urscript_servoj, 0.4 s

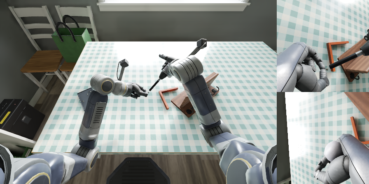R joints 26 43 -47 113 10 -93 159, 578 -126 242, 85 50 -18, 19 -61 -77, 0, tips 15 22 124, 21 27 114, 7 42 76, -10 38 74, -22 37 73. L joints -1 22 -17 109 37 -91 76, 436 -49 141, -21 -88 -43, -81 -9 58, 0, tips 18 -38 106, 19 -51 108, 7 -44 66, -10 -41 59, -21 -40 54. Torso joints 505. Base. Head 0 53. Camera 108 -1 597, 60 0 -80, 0 -100 0
servoj([0.4456, 0.7446, -0.8162, 1.9764, 0.1687, -1.6218, 2.7837]) # right
rq_move(255) # right
set_thumb([0.015, 0.022, 0.124]) # right
set_index([0.021, 0.027, 0.114]) # right
set_middle([0.007, 0.042, 0.076]) # right
set_ring([-0.010, 0.038, 0.074]) # right
set_little([-0.022, 0.037, 0.073]) # right
servoj([-0.0159, 0.3828, -0.2988, 1.8983, 0.6393, -1.5908, 1.3209]) # left
rq_move(255) # left
set_thumb([0.018, -0.038, 0.106]) # left
set_index([0.019, -0.051, 0.108]) # left
set_middle([0.007, -0.044, 0.066]) # left
set_ring([-0.010, -0.041, 0.059]) # left
set_little([-0.021, -0.040, 0.054]) # left
set_torso([0.505])
set_base([0.000, 0.000, 0.0000])
set_head([0.0002, 0.9252])

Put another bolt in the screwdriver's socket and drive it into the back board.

servoj([0.4027, 0.7346, -0.7876, 1.9641, 0.1324, -1.6604, 2.7798]) # right
set_thumb([0.024, 0.047, 0.117]) # right
set_index([0.025, 0.012, 0.100]) # right
set_middle([0.007, 0.042, 0.072]) # right
set_ring([-0.010, 0.040, 0.066]) # right
set_little([-0.021, 0.039, 0.060]) # right
servoj([-0.0156, 0.3819, -0.2988, 1.8992, 0.6390, -1.5906, 1.3205]) # left
set_thumb([0.018, -0.042, 0.104]) # left
set_index([0.020, -0.048, 0.106]) # left
set_middle([0.007, -0.044, 0.067]) # left
set_ring([-0.010, -0.042, 0.059]) # left
set_little([-0.020, -0.040, 0.055]) # left
set_base([0.000, 0.000, -0.0001])
